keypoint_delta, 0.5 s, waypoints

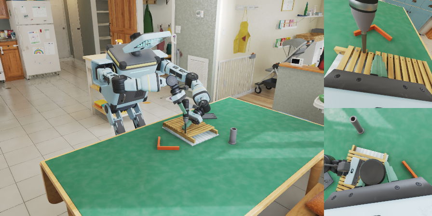R 147 603 1446, 46 86 -23, -44 0 -90, 36. L 143 744 1497, -69 53 -49, -58 0 81, 0. Base. Camera 804, 0 37 93, 100 0 0

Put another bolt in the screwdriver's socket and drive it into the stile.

R501508499494502492503502510 L501501499499500501499500501 B500500500
